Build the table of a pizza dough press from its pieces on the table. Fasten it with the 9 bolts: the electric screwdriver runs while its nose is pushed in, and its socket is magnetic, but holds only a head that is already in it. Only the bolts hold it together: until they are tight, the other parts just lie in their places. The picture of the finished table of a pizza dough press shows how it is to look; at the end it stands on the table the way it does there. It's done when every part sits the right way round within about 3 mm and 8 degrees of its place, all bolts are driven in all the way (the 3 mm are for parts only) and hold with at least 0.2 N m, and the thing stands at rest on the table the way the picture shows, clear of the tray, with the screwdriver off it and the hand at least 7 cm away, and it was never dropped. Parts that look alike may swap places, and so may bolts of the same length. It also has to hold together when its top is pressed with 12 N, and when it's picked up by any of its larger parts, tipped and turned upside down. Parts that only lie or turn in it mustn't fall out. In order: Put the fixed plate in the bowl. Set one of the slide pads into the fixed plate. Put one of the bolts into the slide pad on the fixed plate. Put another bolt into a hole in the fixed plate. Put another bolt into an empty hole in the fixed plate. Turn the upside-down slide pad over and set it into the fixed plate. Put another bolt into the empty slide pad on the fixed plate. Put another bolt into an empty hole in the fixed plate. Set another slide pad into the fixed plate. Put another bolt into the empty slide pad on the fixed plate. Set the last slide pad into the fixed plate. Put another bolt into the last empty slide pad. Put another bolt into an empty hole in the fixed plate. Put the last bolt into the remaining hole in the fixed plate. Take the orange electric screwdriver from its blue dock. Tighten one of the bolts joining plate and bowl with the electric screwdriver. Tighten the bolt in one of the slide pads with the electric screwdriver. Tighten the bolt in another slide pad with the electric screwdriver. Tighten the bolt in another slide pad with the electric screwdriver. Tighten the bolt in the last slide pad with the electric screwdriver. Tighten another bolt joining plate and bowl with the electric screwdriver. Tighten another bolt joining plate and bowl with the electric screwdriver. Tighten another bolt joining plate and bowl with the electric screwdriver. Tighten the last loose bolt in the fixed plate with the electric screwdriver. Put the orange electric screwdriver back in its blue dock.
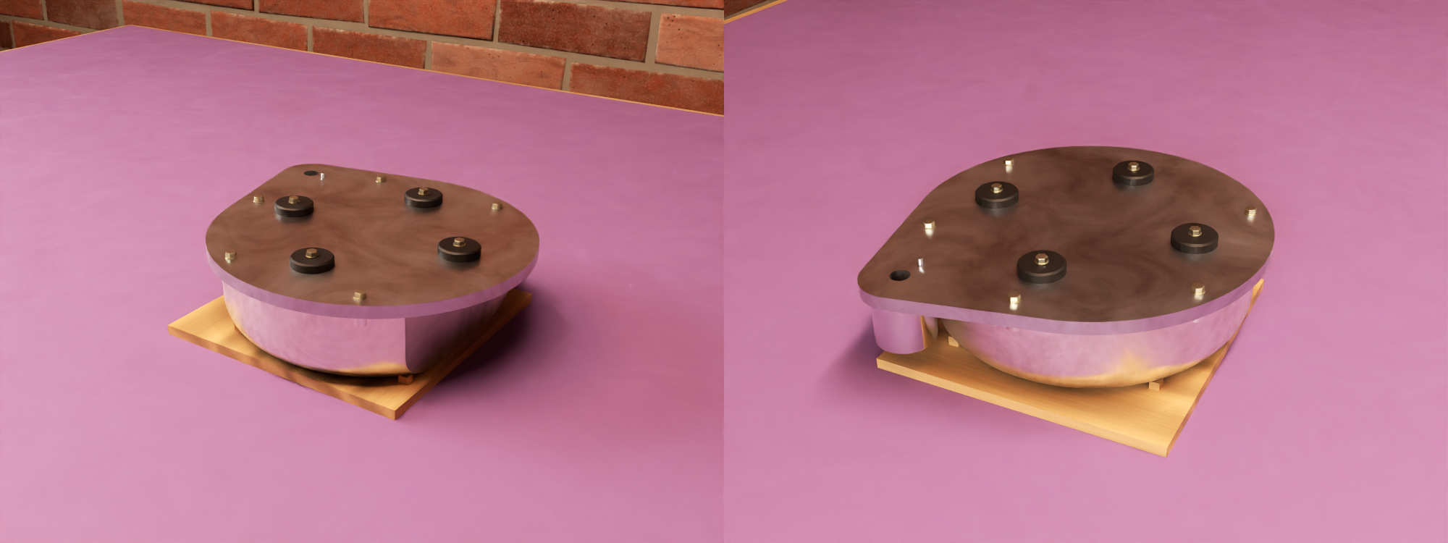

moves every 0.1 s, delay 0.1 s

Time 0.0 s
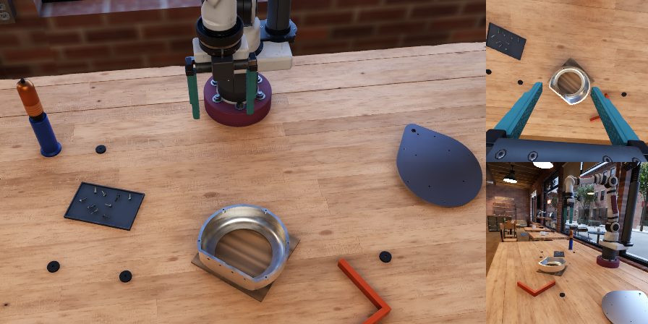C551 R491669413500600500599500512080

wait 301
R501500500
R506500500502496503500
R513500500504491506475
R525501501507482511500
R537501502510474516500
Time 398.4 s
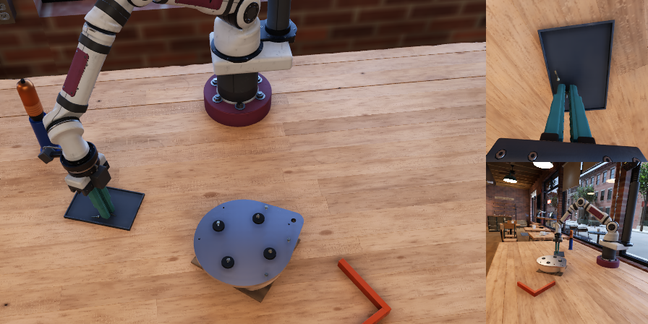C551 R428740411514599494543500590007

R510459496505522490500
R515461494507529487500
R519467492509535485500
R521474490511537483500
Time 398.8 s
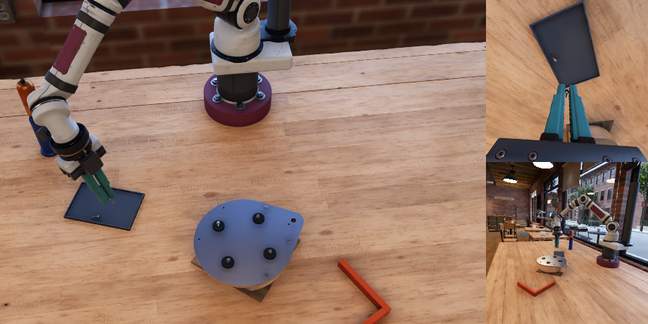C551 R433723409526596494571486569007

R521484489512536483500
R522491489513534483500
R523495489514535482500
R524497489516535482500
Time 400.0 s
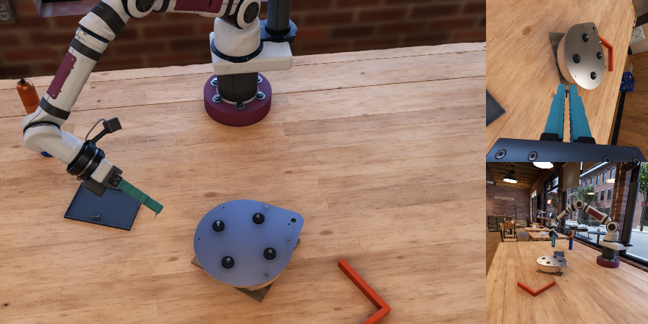C551 R461716395573566482539438431007

R523502490523525478500
R523502490524524476500
R522504490525522476500
R520505491524520477500
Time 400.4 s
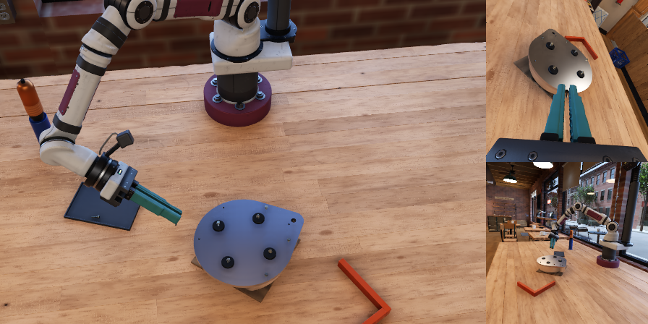C551 R472717390584546472487467407007

R517508493521517480500
R513510495517514483500
R508510497511509489500
R503507498505504495500
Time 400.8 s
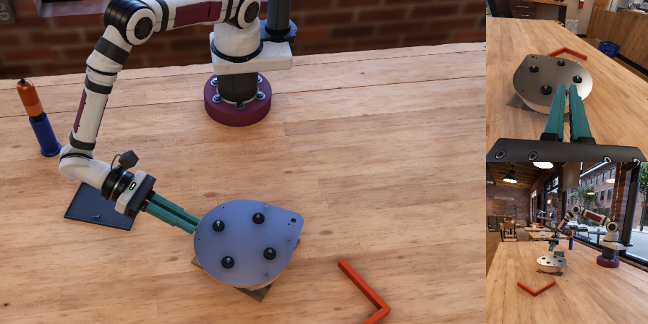C551 R479720387588531463461502408007

R501504500502501498500
hold
hold
hold
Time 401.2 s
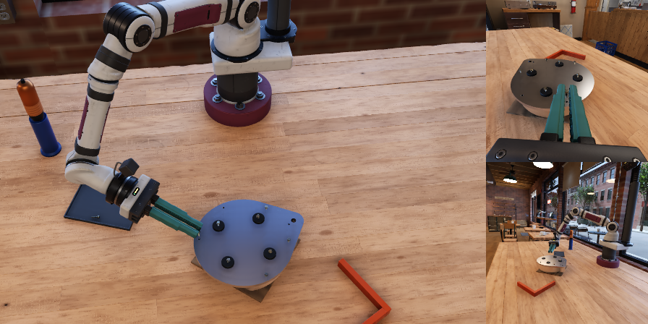C551 R479722387588529463459505409007

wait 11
R500502499
R500504499
R500505499
R500504500
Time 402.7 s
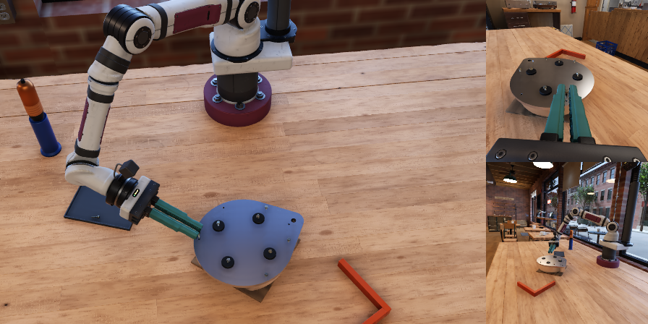C551 R479723387588529463459506409007

R500503500
R500502500
hold
hold
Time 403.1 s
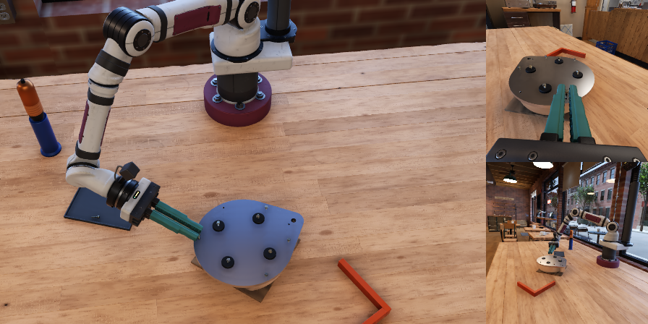C551 R479724387588529463459505409007

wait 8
R500500500501500502500
R499500500502500504500
R500501500
hold
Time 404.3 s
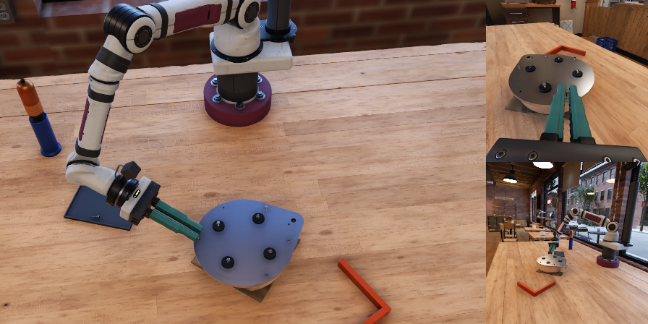C551 R479724387587533463459506409007

R500502501
R500503501
R500503500
R500503500
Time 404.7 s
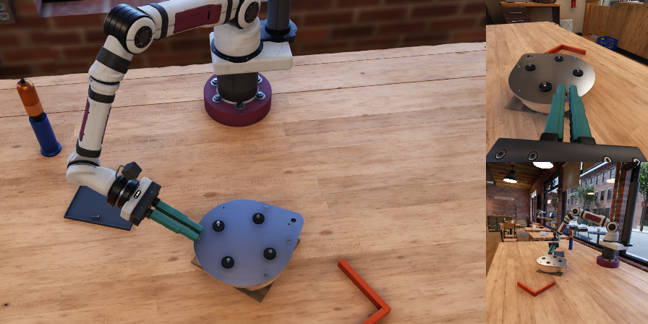C551 R479725387587533463459506409007

hold
hold
hold
hold
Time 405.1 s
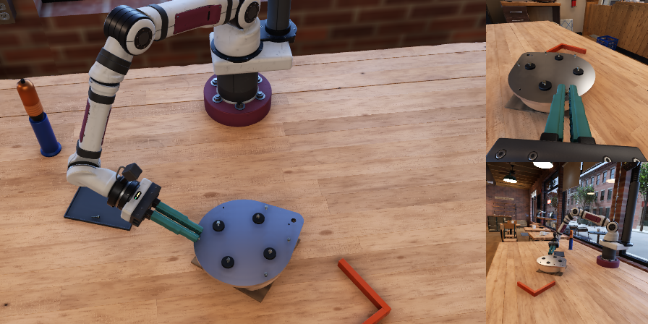C551 R479725387587533463459506409007

hold
hold
hold
hold
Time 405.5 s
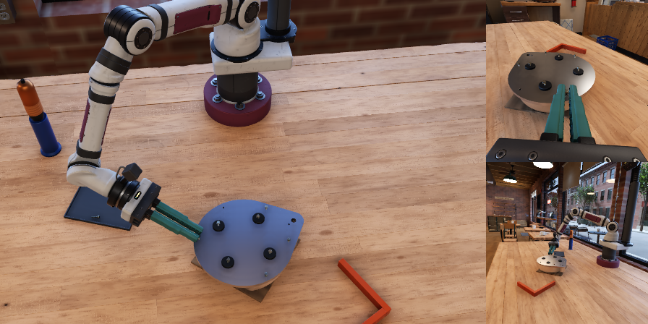C551 R479725387587533463459506409007

hold
hold
R500500500499500500500
R500500500498500500500
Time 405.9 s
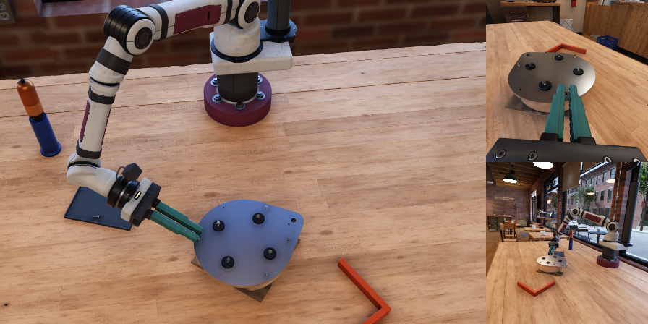C551 R479725387587533463459505409007

R500501500498500499500
R500502500
hold
hold
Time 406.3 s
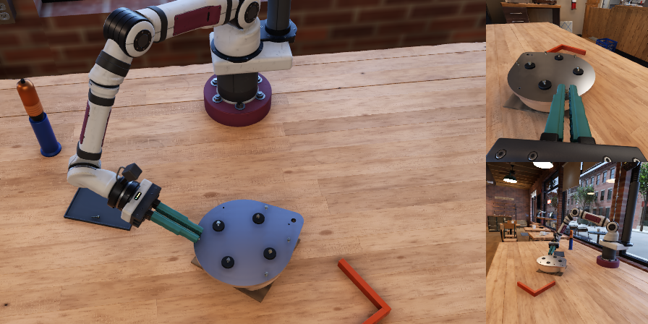C551 R479726387587531462459504409007

R500500500500500500515
R500500500500500500505
hold
hold
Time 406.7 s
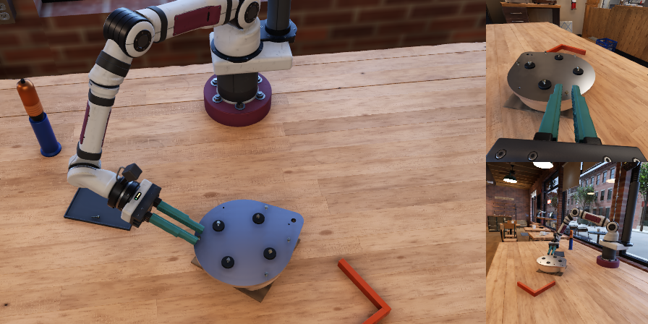C551 R479726387587531462459504409012

hold
hold
hold
hold
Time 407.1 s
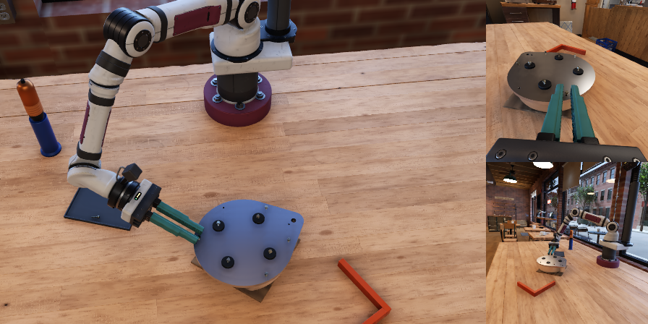C551 R479726387587531462459504409012

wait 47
R500497500
R500493501
R497487502501499503500
R492483502503497506503
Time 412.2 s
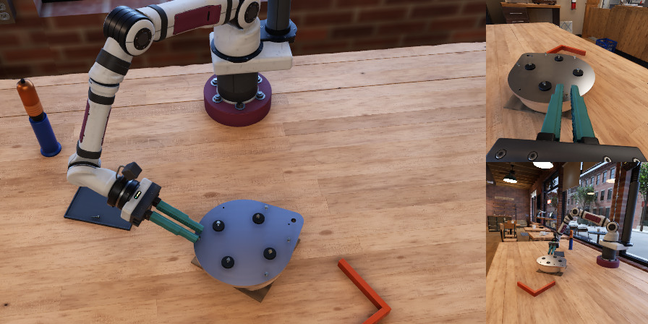C551 R479724387587532462459504409012

R482486506506493512500
R471492511509490518500
R461497515511489523500
R455499517511489527500
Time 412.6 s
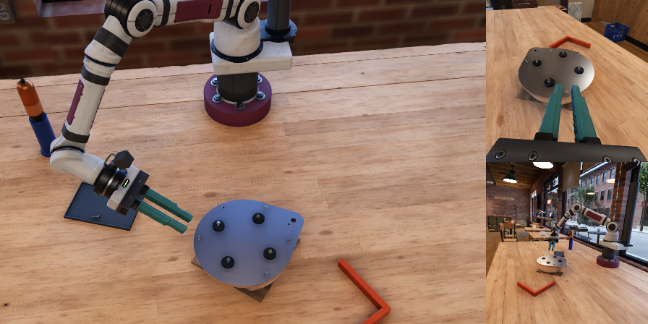C551 R470719390582552476468506405015

R452503518510489529500
R450507520508489530500
R451510520506490529500
R453512518504491528500
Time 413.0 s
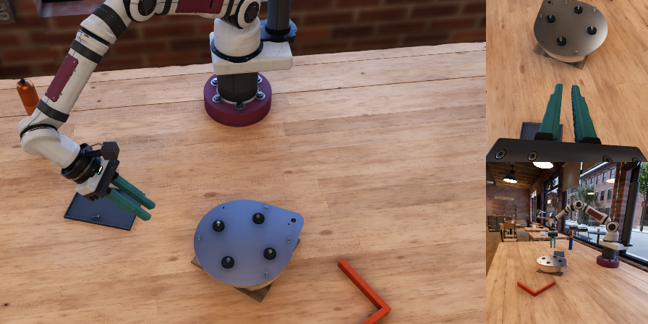C551 R453720397560580493479508403015

R456517517503491528500
R457520516501492527500
R462526515500492526500
R467531514499493523500
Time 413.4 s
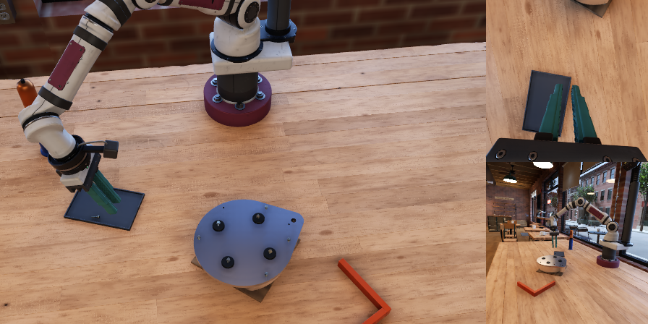C551 R432728405522598502489504401015

R478528510498494517500
R489521505498496510500
R496511502499498505500
R499504501
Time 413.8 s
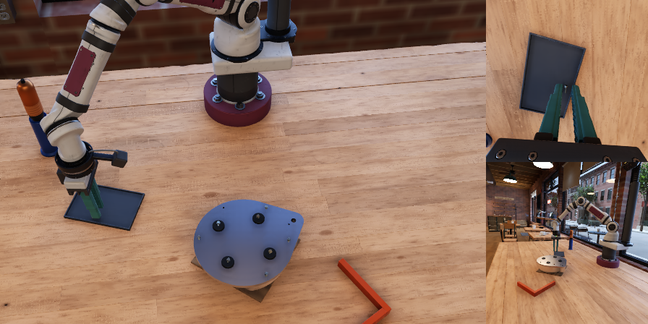C551 R424739409502600500496500400015

hold
hold
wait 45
R500501500500500500496
R500503500
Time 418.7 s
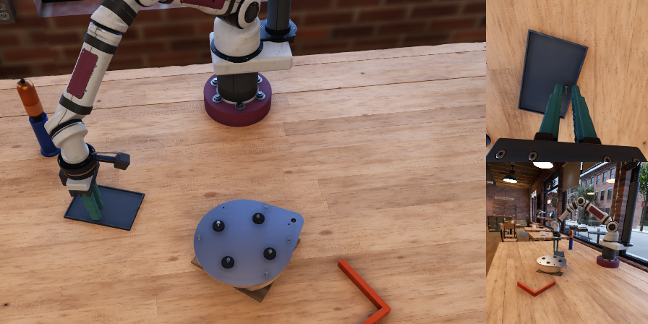C551 R424739409501600500496500400015

R500506500
R500506500
R500506500
R500505499
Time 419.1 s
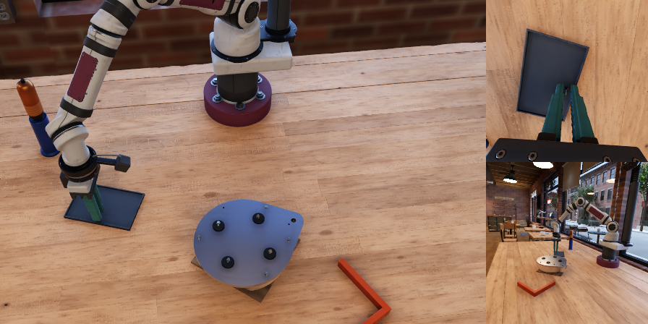C551 R424741409501600500496500400011

R500504499
R500502500500499501500
R499500501500496501500
R499500502500491500500
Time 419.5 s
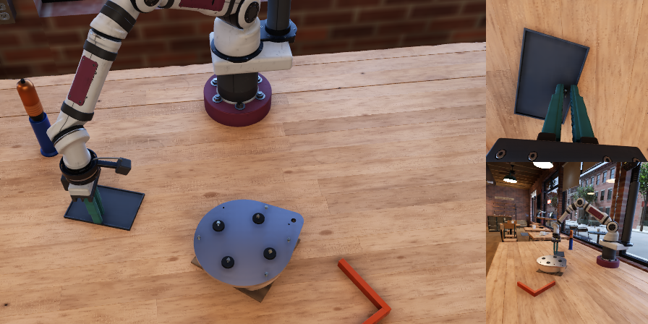C551 R424743409500600500497500400011

R500500503500487500500
R500500504500485500500
R499500504500484500500
R499500503500484500500
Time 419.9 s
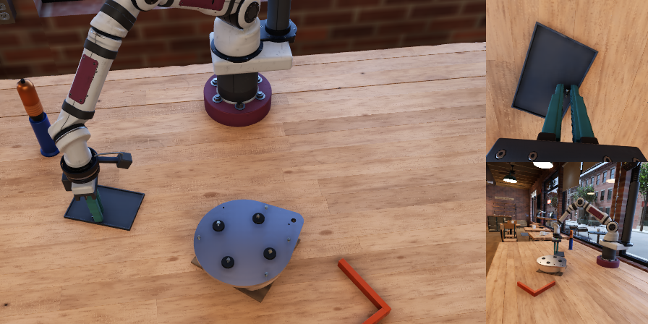C551 R424743410500600500516500401011

R499500503501485500500
R499499503501485500500
R498499503500486500500
R499499503500490500500
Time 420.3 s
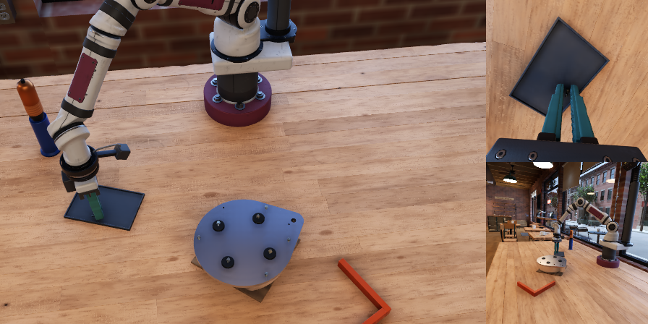C551 R423742412500600501538501408011

R499500502500494500500
R500498501
R500496500500501501504
R501496499498506505500
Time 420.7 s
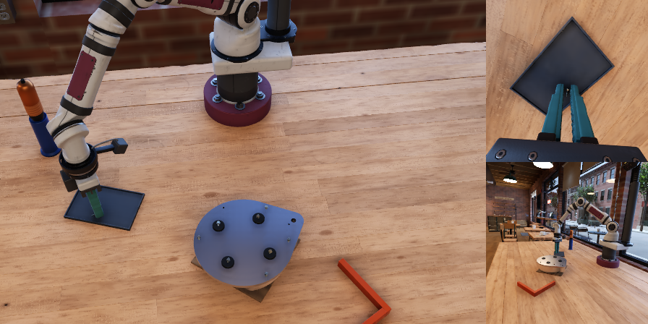C551 R423742412500600500545500411011

R501497499497510508500
R502497499496511509500
R501498499497509508500
R500498500498505505500
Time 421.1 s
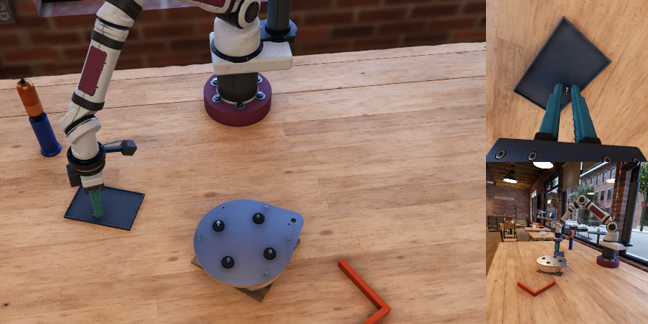C551 R423740412488599497533501406015

R500499500
hold
hold
hold
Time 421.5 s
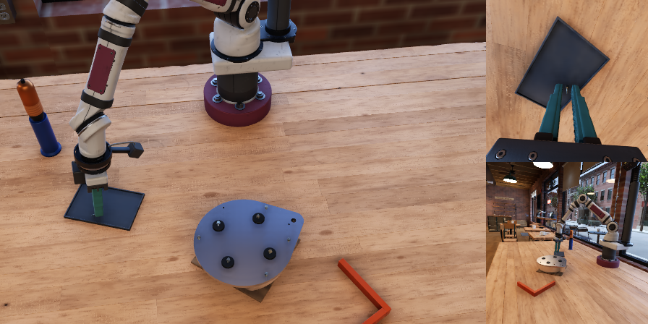C551 R423740412486599496530501405015

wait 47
R501500500500500500496
R501501500
R501502499
R500504500
R500505500
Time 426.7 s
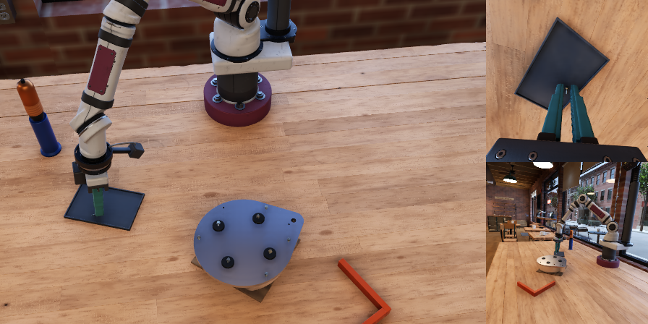C551 R424741412485599496530501405011

R500506500
R501505499
R500504500
R500503500
